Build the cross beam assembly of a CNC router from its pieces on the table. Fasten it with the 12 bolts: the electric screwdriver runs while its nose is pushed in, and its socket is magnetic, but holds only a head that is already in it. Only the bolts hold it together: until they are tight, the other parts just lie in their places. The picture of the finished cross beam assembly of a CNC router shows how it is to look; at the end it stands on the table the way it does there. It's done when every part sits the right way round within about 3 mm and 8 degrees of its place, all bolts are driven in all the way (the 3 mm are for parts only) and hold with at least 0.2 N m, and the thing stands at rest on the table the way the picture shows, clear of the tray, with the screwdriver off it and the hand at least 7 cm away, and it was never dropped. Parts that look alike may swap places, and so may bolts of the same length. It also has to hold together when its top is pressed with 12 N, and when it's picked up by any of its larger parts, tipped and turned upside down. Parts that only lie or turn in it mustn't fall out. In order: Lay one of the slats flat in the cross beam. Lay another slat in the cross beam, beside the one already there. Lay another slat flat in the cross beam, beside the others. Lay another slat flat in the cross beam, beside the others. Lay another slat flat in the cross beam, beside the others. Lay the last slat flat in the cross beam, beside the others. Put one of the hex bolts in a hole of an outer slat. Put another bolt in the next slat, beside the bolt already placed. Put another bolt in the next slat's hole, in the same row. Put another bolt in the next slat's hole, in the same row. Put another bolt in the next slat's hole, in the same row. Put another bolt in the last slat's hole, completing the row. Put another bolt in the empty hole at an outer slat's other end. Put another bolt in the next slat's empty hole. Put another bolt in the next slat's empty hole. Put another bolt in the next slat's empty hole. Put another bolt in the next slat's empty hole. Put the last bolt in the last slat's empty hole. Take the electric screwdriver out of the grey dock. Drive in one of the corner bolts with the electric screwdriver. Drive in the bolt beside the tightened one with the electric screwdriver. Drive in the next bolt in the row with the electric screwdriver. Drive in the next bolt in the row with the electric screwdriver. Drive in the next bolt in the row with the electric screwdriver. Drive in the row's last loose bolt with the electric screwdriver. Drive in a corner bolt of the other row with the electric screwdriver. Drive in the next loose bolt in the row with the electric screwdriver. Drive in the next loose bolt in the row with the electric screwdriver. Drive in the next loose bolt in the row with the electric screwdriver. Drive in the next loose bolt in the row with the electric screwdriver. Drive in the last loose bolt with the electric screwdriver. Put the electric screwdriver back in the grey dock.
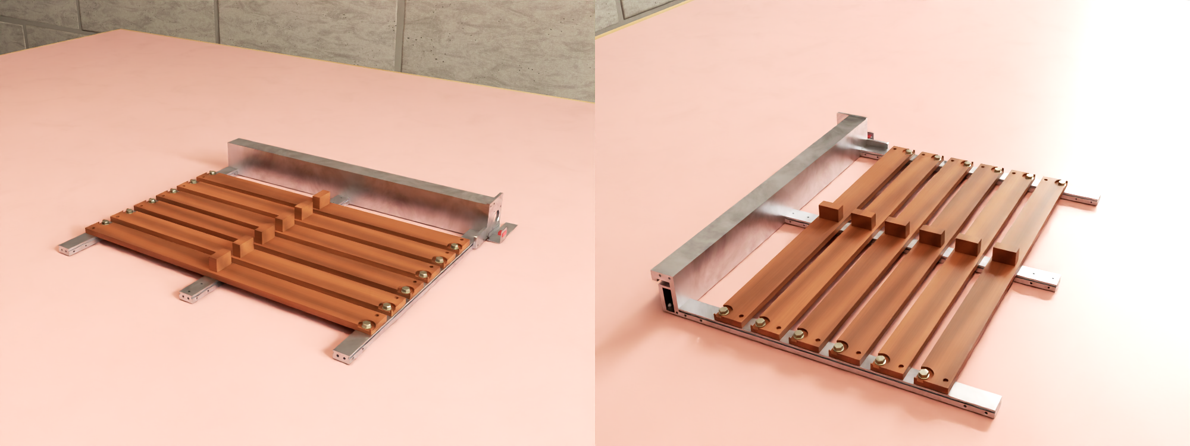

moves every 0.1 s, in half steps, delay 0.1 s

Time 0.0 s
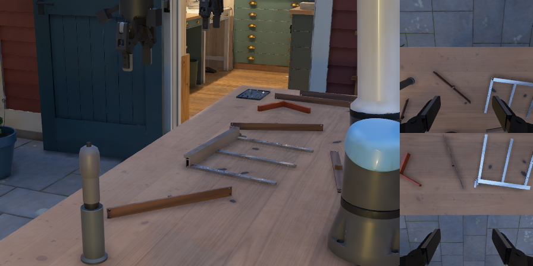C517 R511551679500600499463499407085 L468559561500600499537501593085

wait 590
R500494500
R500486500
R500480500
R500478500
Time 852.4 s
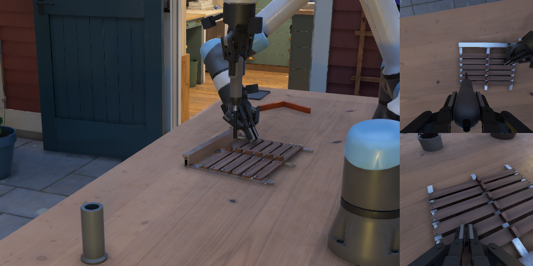C517 R540620630540576449421500438006 L524565583500600499550501587034

L510500511
L521502526
L536504543
L550506558
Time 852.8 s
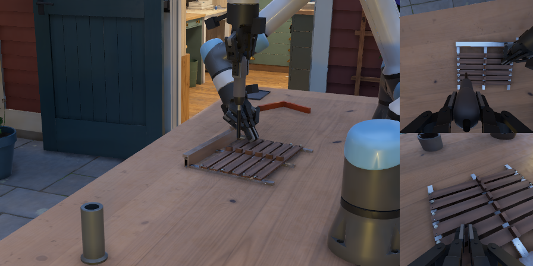C517 R540620630540576449421500438006 L528566587499600499550501587034

L563508572
L568512579
L571514580
L570512578
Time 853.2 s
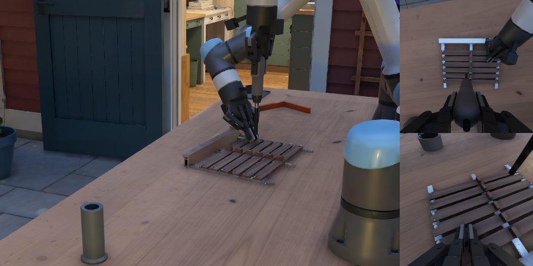C517 R540620630540576449421500438006 L543569605499600499550502587034

L568510579
L567514577
L565516573
L558520568
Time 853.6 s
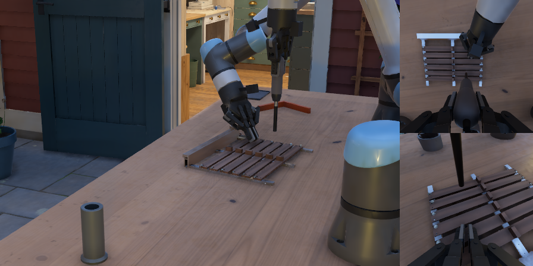C517 R540620630540576449421500438006 L556571619499600499550502587034

L550524558
L535528541
L520532524
L510528513
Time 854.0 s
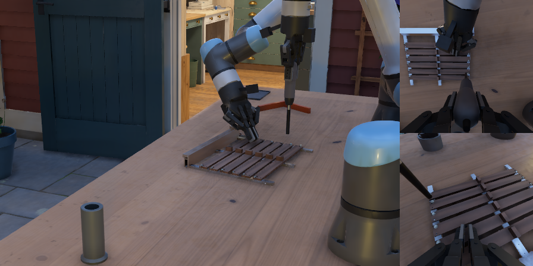C517 R540620630540576449421500438006 L565577630499600499550501587034

L504522505
L498510501
L497504499
L500500500
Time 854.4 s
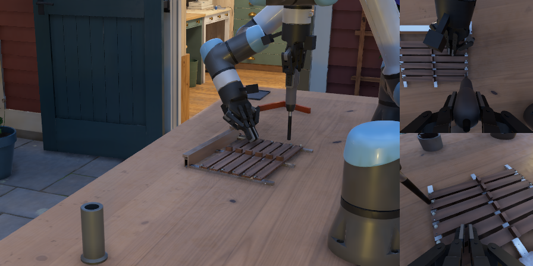C517 R540620630540576449421500438006 L566581631499600500550501587034

hold
hold
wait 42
R500504500 L501500497
R500508500 L504500494
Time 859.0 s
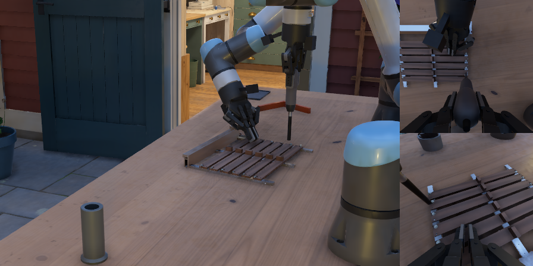C517 R540620630540576449421500438006 L566581631499600500550501587034

R501508502 L506502493
R500506500 L506502493
R500506500 L506504493
R502506499 L505504496
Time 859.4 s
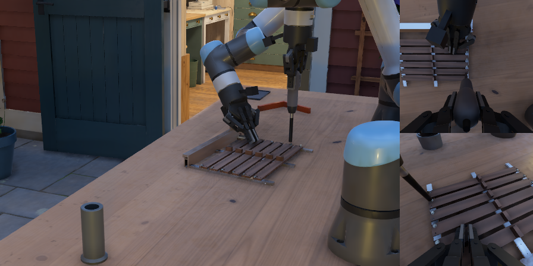C517 R540622630540576449421500438006 L567582630499600500550501587034

L501504497
L499504498
L503502501
L505500502
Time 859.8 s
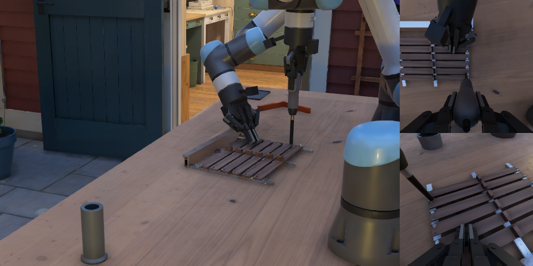C517 R540622630540576449421500438006 L568584629499600500550501587034

L504500505
L503500507499500498500
L499498507
L497498504
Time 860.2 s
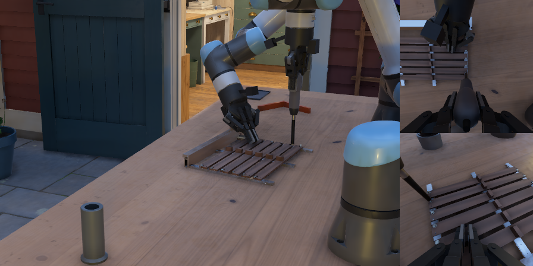C517 R540622630540576449421500438006 L569584631500600499550501587034

L496500502
L496500500
L496500497
L498500496
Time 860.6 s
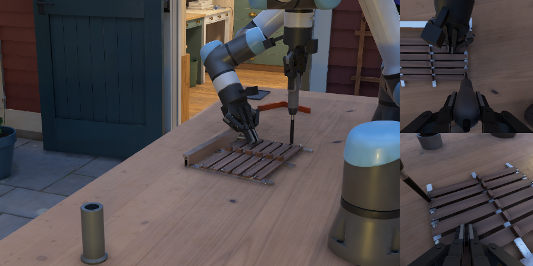C517 R540622630540576449421500438006 L568584631500600499550501587034

hold
L502500499
hold
hold
